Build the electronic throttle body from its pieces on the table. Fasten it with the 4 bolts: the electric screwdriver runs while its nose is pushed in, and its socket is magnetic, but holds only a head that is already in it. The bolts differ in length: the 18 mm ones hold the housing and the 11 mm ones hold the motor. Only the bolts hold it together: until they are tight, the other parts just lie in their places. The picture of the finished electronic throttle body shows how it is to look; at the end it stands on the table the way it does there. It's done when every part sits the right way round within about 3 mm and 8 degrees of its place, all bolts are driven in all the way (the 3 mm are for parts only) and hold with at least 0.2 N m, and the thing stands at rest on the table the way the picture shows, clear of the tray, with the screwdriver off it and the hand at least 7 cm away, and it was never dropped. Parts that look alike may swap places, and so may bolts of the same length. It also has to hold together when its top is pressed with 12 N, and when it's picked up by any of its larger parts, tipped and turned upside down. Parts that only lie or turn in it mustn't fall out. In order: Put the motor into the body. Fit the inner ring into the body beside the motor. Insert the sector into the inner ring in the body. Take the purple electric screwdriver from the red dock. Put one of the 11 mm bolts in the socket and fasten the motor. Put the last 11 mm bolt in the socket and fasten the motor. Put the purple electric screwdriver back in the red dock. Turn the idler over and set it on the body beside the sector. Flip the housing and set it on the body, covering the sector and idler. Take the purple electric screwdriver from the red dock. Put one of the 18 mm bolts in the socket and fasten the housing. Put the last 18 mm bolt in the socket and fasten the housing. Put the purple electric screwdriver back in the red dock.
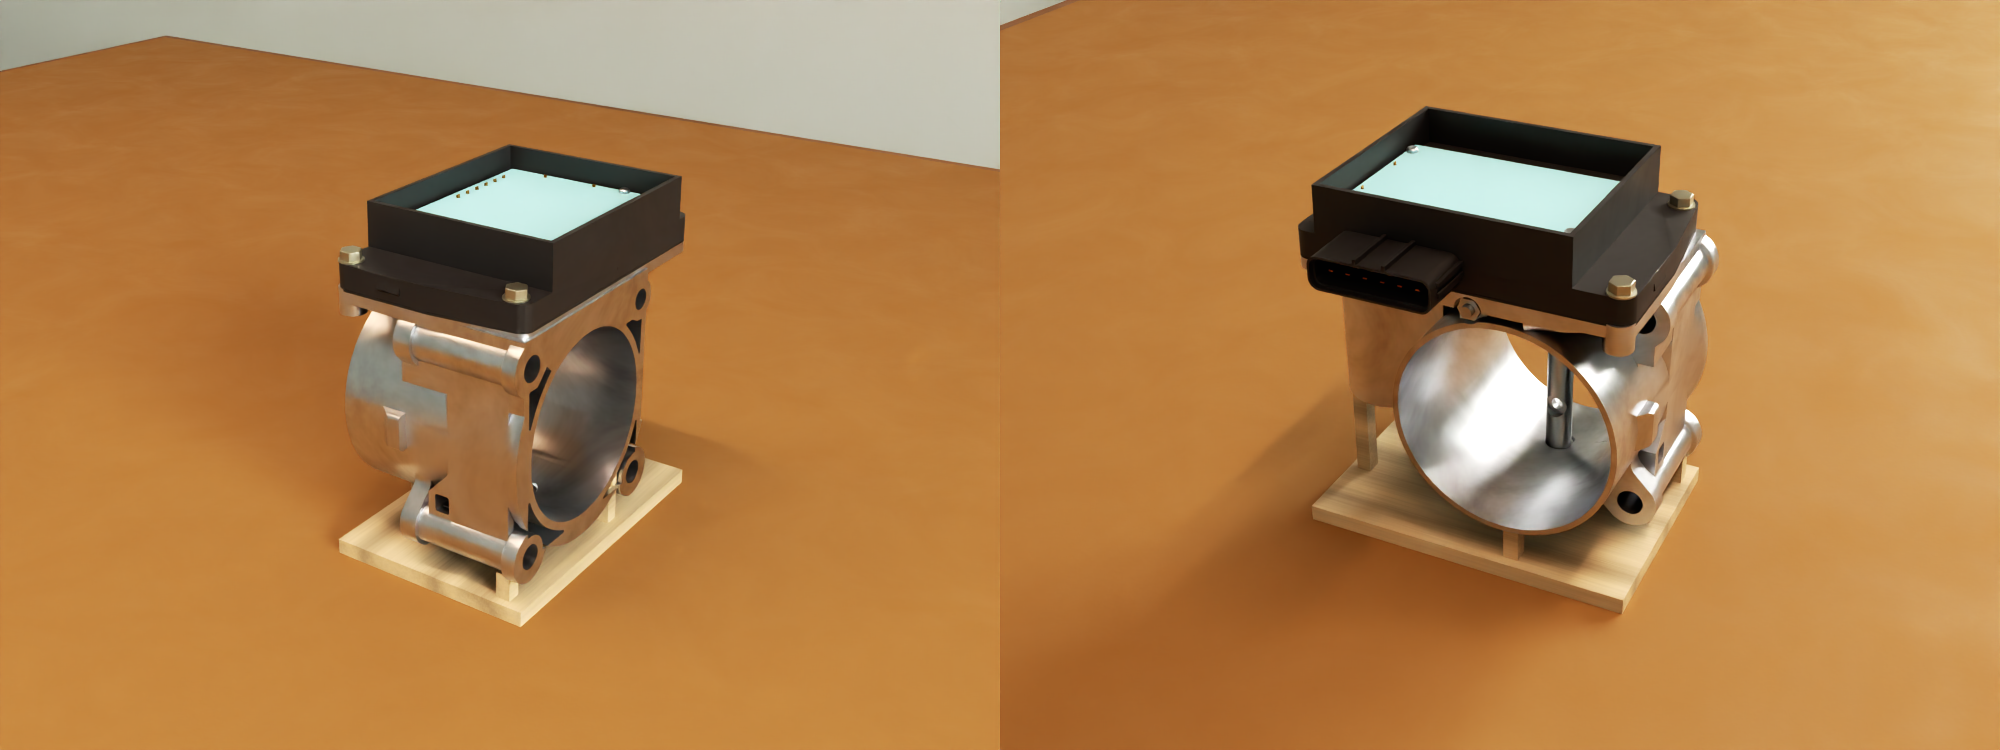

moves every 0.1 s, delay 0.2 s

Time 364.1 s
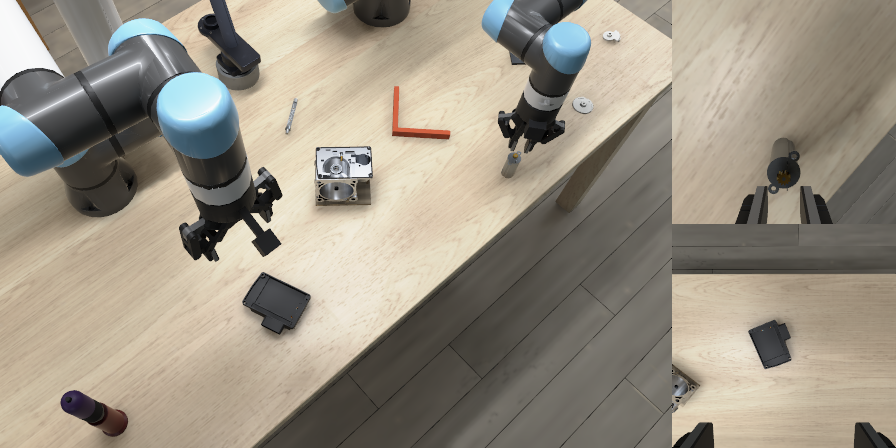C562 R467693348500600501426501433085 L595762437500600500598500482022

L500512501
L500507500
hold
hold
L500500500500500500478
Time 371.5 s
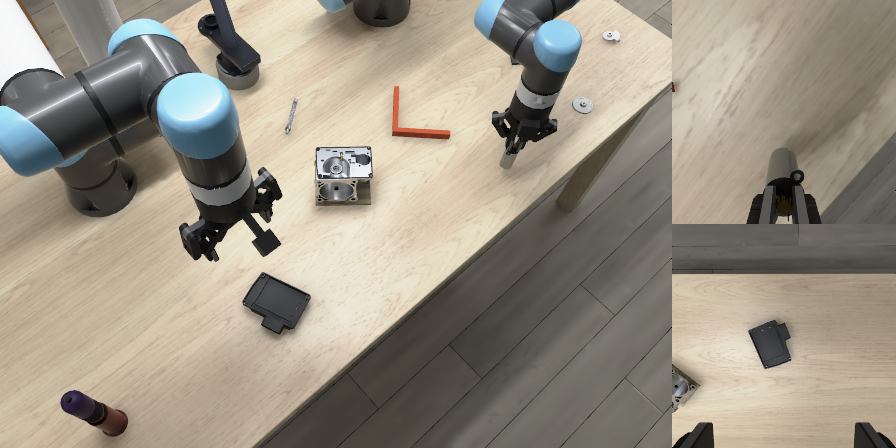C562 R467693348500600501426501433085 L591760437502600500599498484011

L459474495500496497500
L458477495500496498500
L455478496500497498500
L454479497500497497500
L454481496500497497500
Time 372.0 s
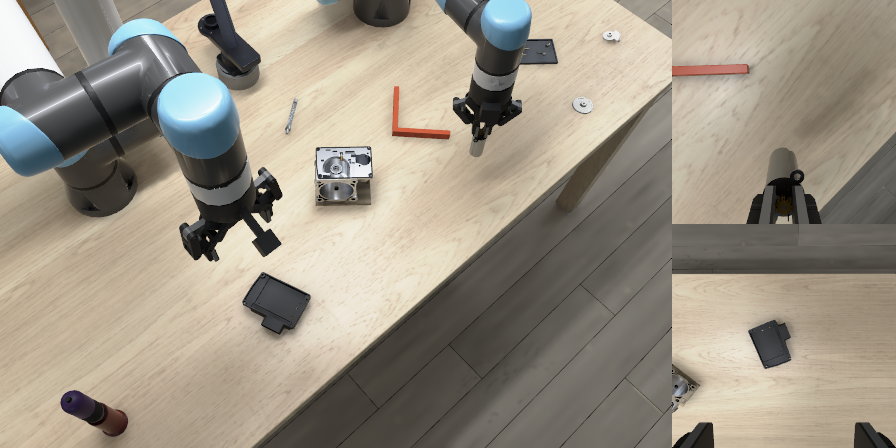C562 R467693348500600501426501433085 L569745434508600500599492491011

L453483494499497498500
L453487493499497498500
L454491494500496498500
L453495497500496498500
L452499498499497497500
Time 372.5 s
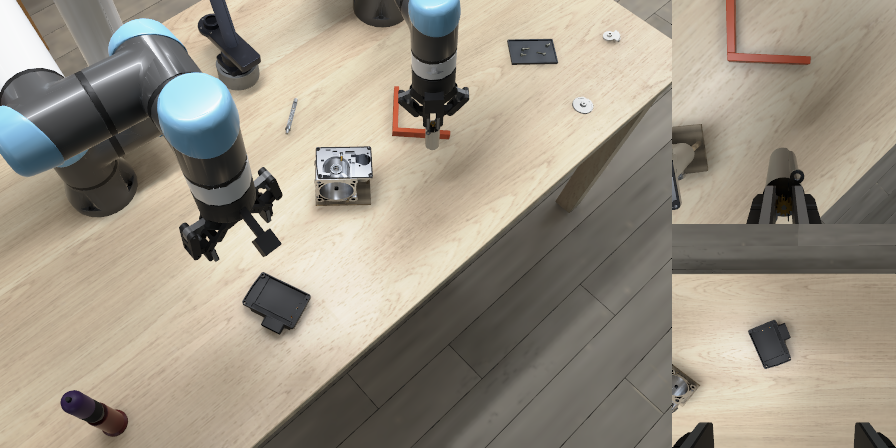C562 R467693348500600501426501433085 L543735431514599500599486497011

L453505496499497497500
L457509496499497498500
L465512497500497498500
L475511498
L486509498500499500500
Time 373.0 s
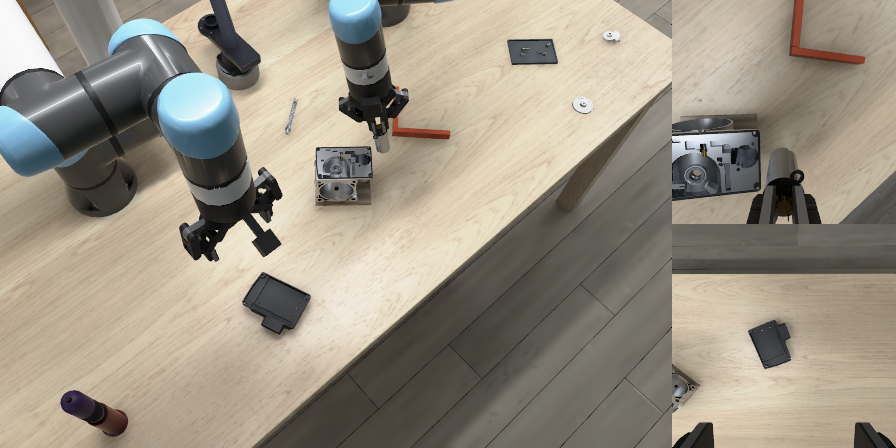C562 R467693348500600501426501433085 L520736429519598500598481504011

L494504498
hold
L500500500
hold
hold
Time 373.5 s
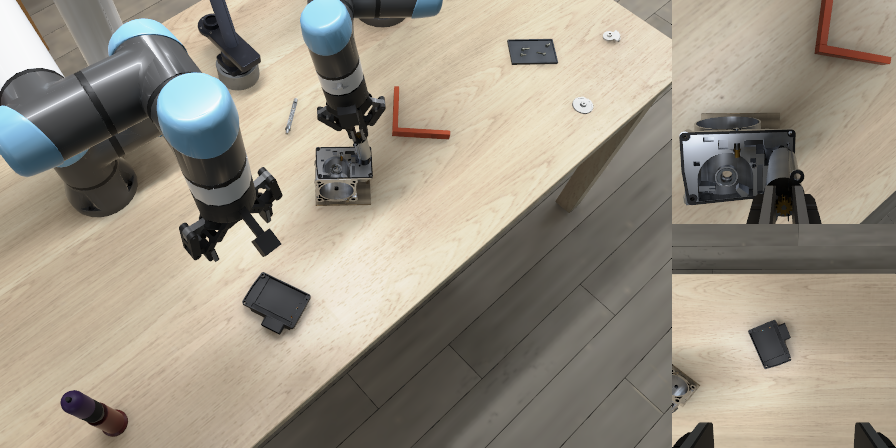C562 R467693348500600501426501433085 L510740428521598500598479506011

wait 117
L499501500499500499500
L499503499
L499503499500500499500
L500503499500500499500
L500503498
L499503499500500499500
